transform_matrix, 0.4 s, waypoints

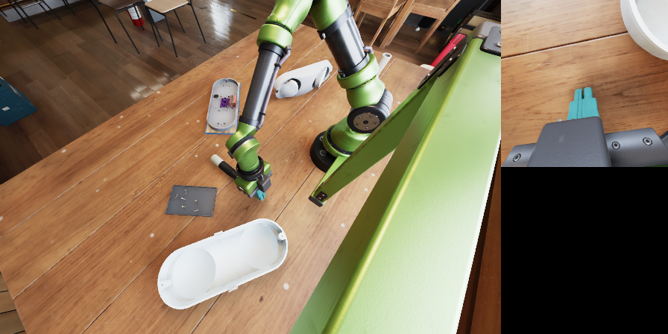R 109 300 25, -27 0 -96, 0 100 0, 2. Camera 21 451 527, 30 -36 -88, -77 -64 0
matrix: -0.962 0.004 -0.274 0.109 0.005 1.000 -0.002 0.300 0.274 -0.003 -0.962 0.025; gripper: 0.002

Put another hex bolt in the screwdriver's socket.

matrix: -0.952 0.005 -0.306 0.113 0.005 1.000 0.001 0.308 0.306 0.000 -0.952 0.025; gripper: 0.000
